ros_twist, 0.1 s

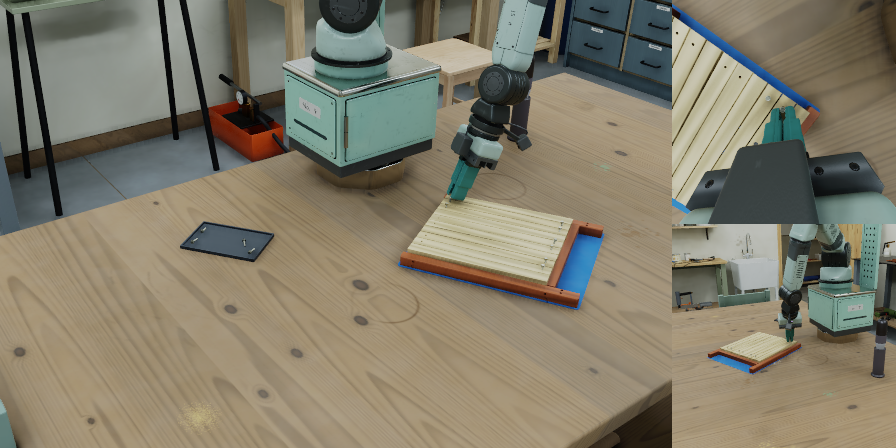R 265 34 49, -10 -33 -94, -97 26 1, 6. Camera 1258 -960 778, -71 50 -50, 58 82 0

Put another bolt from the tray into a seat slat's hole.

twist: {linear: {x: 0.007, y: 0.002, z: -0.007}, angular: {x: 0.00, y: 0.00, z: 0.00}}
gripper: {position: 0.000}
